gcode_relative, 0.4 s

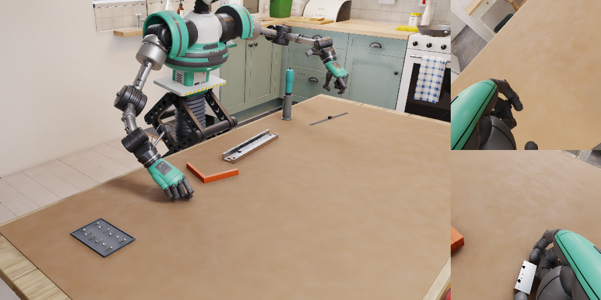R 484 -541 -3, 0 32 -95, 100 0 0, 30, tips 16 16 107, 16 78 108, 6 44 74, -10 40 66, -22 39 59. L 518 333 142, 0 0 -100, -97 25 0, 29, tips 16 -17 107, 16 -77 108, 7 -44 74, -10 -40 66, -21 -39 60. Base. Camera 1334 -1307 658, -60 69 -41, 75 66 1

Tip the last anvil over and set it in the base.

T1 G91 G1 X0.0 Y0.1 Z4.7 A0.0 B0.0 C0.0 S26.4
T1 M100 (thumb) 0.1 4.0 -0.1
T1 M100 (index) 0.0 -2.1 0.0
T2 G91 G1 X0.0 Y0.0 Z0.0 A0.0 B0.0 C0.0 S28.7
